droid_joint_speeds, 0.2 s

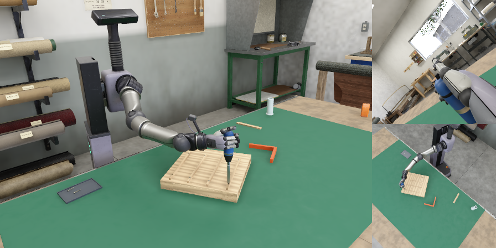R joints 138 114 63 43 -11 -29 -10, 289 -802 241, 99 0 12, -1 -100 3, 0, tips 56 79 67, 18 48 79, 4 43 77, -10 47 76. Torso joints 680. Base. Camera -246 -1597 654, 37 86 -37, 91 -41 -4

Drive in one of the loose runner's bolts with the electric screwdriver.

[0.02, -0.03, -0.01, -0.07, 0.00, -0.04, 0.00, 0.99, 0.000, 0.000, 0.000, 0.000, 0.000, 0.000, 0.000, 0.000, 0.000, 0.000, 0.000, 0.000, 0.000, 0.000, 0.000, 0.00]
